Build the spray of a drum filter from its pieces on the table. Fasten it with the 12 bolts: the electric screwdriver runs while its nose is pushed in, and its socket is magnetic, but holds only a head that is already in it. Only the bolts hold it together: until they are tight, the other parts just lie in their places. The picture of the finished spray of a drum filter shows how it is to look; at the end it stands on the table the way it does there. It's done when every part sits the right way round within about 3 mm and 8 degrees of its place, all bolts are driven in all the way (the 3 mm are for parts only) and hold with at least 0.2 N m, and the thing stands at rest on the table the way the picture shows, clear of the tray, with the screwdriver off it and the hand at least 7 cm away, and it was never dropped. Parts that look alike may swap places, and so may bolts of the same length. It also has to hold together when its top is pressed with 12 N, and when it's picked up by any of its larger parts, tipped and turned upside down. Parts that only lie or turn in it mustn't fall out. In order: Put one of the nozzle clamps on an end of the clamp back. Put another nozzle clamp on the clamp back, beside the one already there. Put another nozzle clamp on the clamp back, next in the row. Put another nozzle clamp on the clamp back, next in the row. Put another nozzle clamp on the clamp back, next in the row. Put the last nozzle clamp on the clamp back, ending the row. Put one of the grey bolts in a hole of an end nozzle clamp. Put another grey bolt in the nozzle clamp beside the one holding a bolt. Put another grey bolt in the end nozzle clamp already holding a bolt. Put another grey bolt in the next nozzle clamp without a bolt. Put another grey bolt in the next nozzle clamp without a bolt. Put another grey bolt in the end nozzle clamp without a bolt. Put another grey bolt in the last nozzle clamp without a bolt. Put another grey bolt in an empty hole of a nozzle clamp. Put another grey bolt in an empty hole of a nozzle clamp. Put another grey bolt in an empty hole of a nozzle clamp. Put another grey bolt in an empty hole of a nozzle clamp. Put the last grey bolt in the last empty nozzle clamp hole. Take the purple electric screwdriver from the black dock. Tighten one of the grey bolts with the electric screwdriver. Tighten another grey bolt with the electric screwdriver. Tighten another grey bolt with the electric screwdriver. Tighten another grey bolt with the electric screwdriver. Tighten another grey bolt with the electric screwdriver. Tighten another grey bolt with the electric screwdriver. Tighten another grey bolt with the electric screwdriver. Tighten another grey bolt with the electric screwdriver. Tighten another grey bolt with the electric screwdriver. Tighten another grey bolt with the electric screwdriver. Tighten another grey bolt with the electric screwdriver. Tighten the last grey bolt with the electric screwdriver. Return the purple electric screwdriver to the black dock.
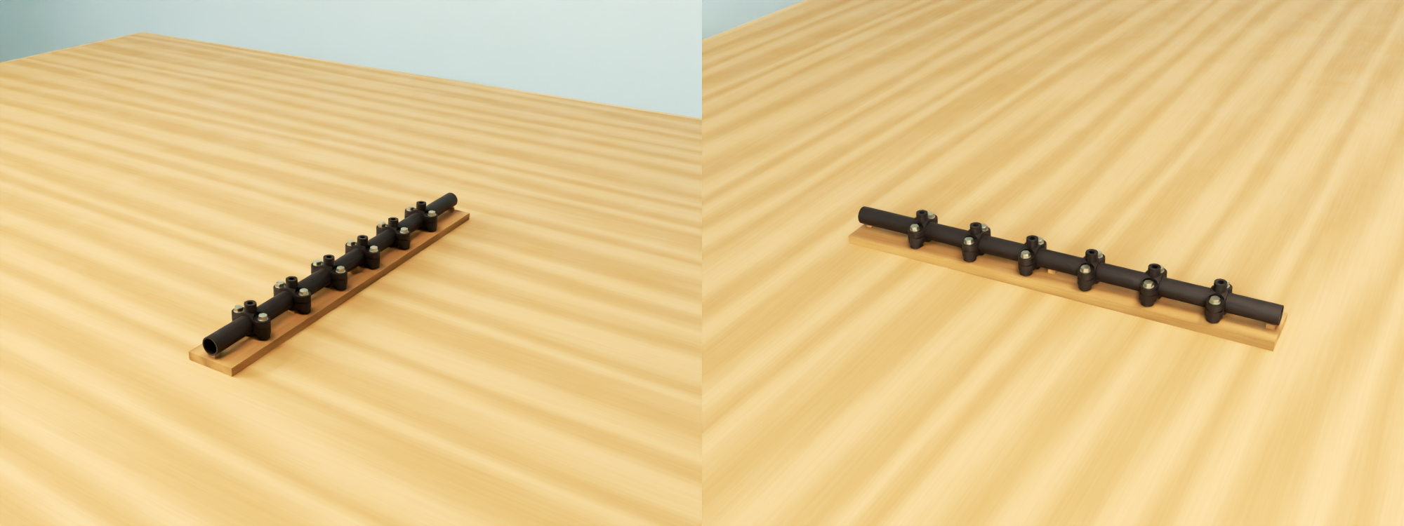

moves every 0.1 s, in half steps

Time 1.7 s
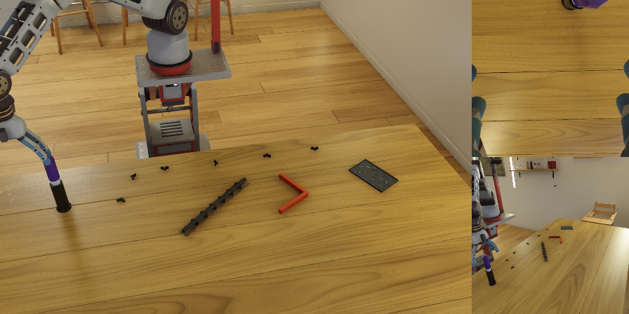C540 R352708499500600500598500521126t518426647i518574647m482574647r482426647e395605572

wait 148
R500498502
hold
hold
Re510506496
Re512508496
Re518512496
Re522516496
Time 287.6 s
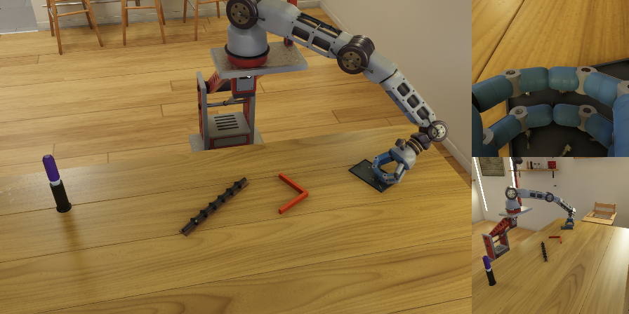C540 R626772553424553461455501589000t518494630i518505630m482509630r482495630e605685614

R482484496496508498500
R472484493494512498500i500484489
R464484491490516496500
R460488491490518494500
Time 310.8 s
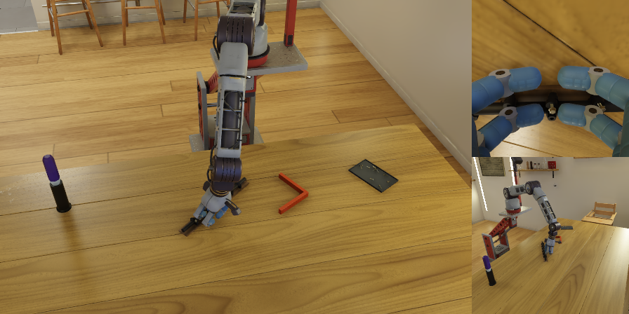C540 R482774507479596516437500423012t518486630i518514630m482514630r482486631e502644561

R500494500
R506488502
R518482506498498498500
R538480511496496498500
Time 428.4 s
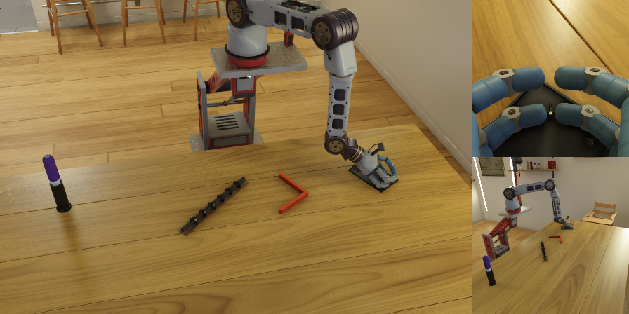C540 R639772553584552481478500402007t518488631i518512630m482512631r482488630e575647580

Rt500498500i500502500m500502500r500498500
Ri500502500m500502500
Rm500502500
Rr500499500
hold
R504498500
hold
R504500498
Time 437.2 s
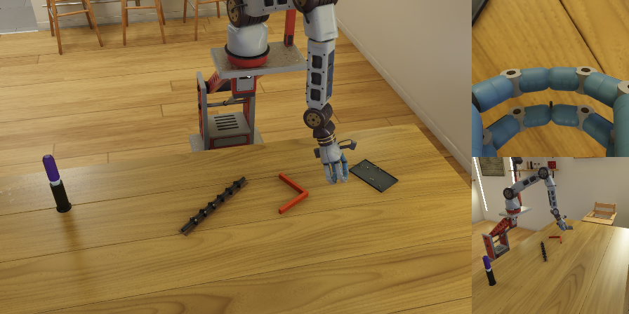C540 R589766541536589471466484407000t518494629i518504629m482507630r482493630e557618580

R426498485506508522500
R428498483508508520500
R426498485508508520500
R426498485508508520500
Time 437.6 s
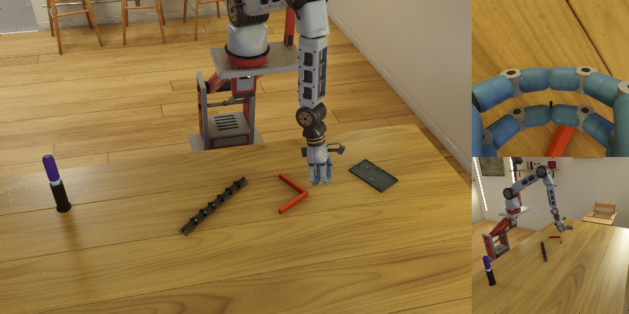C540 R574766538522594474463483409000t518494629i518504629m482507630r482493630e550615578

R426498485510508518500
R426498481510508518500
R424498481510508518500
R424500481510508518500
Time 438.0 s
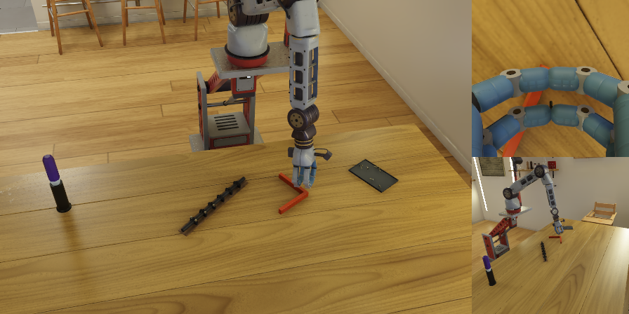C540 R558766535508597479460484410000t518494629i518504629m482507630r482493630e544614576

R424500479510508516500
R422500481510510516500
R424498483512510516500
R424500485512510516500
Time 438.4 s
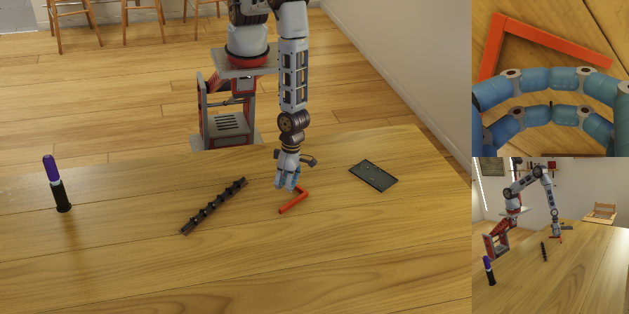C540 R543766532496599486456486411000t518494629i518504629m482507630r482493630e537615573

R424500483512510514500
R424502485512510514500
R424502483512512512500
R424502483512512512500
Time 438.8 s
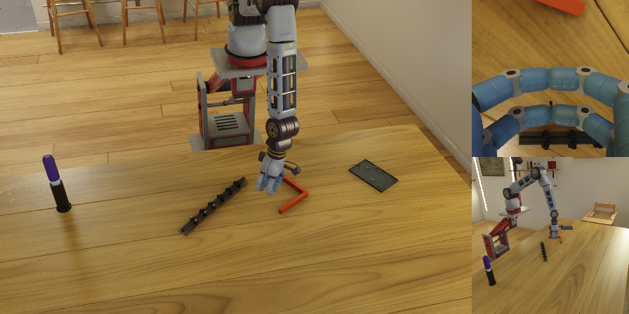C540 R527766529487599495451489414000t518494629i518504629m482507630r482493630e529618571

R422502483512512510500
R424502483512512508500
R424504483514514506500
R424504485514514506500
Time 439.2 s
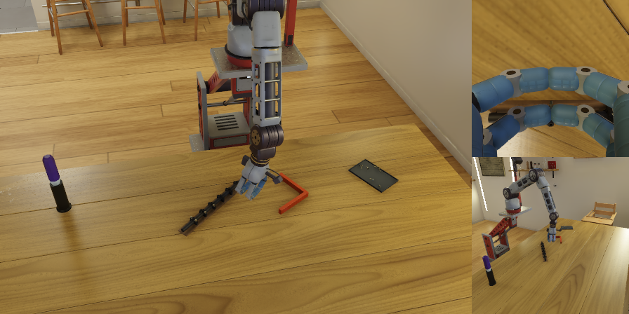C540 R511766526481598505444494417000t518494629i518504629m482507630r482493630e520621568

R426508487512514506500
R432510487510512504500
R446514489508510502500
R462518493506506500500
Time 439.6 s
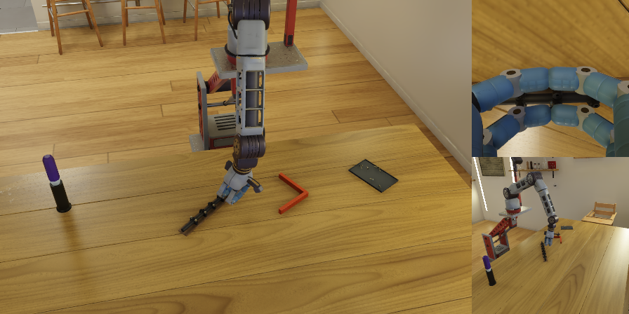C540 R498769524480597515437499422000t518494629i518504629m482507630r482493630e511627565

R480514498504502500500
R490512498
hold
hold
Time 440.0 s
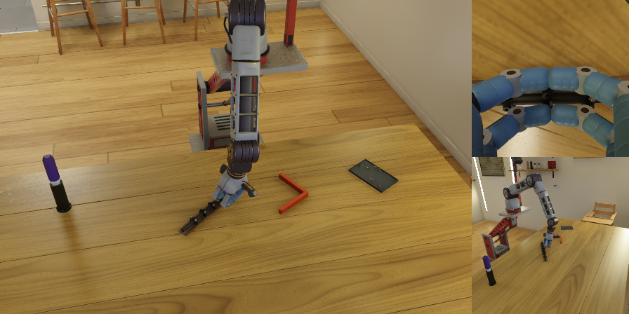C540 R495771523480597517436500423000t518494629i518504629m482507630r482493630e509630564

hold
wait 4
R500500500500502500500
hold
hold
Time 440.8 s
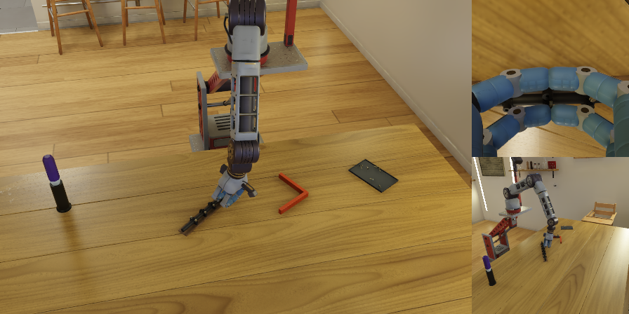C540 R495771523480597517436500424000t518494629i518504629m482507630r482493630e509630564

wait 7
Ri500485490
R502504502t500513491i500481485m500479484r500521484
R502508504i500480485
R502510506
hold
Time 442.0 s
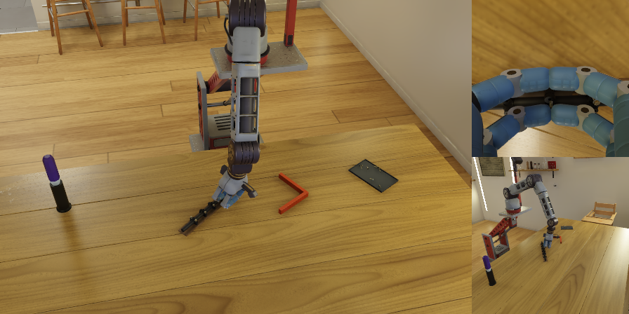C540 R495772524480597517436500424000t518494629i518504629m482507629r482493630e510631564

R500504504
R500504502
R498504502
hold
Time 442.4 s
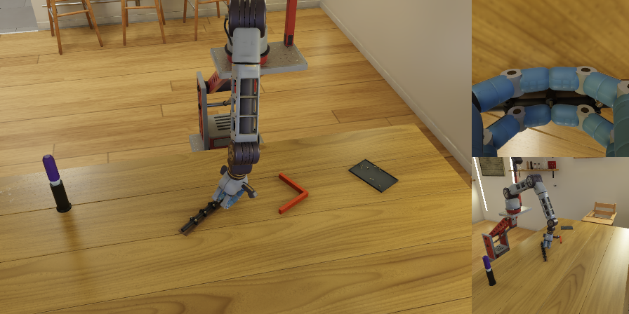C540 R495773524480597517436500424000t518494629i518504629m482507629r482493630e510631563

hold
R500502500500496500500
hold
R500502502500502500500
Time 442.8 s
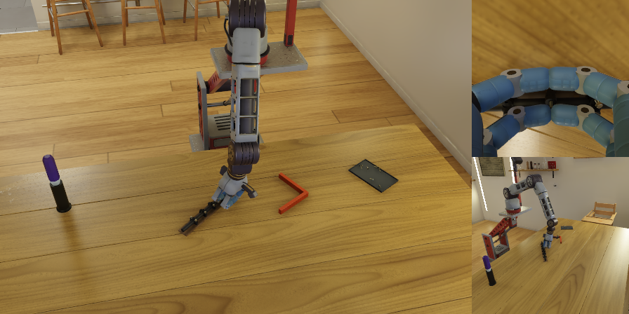C540 R495773524480597516437500422000t518494629i518504629m482507629r482493630e510632563

R498502500500506500500
R498502500500500500500
R500500500500496500500
R500500500500502500500
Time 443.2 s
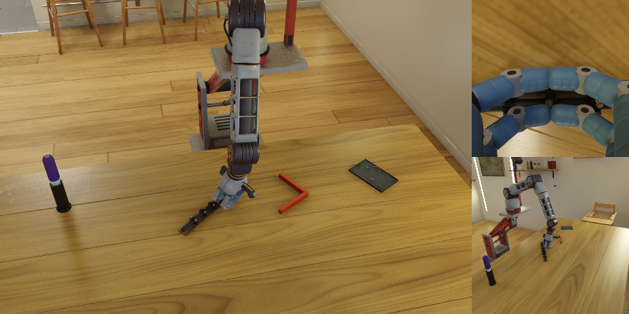C540 R495773525480597516436500423000t518494629i518504629m482507629r482493630e509632563

hold
hold
hold
hold
